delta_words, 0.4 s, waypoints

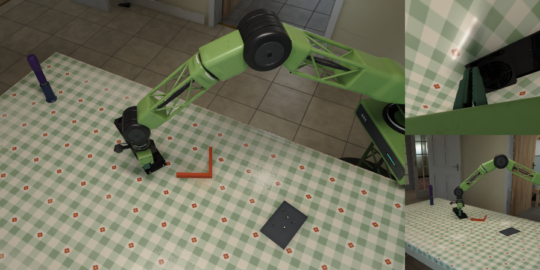R -204 1061 697, 1 100 -1, -36 1 93, 4. Base. Camera 1084, 0 78 63, 100 0 0

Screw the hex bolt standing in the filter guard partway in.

R left 1 down 2 tipaway 0 close 4 B500500500
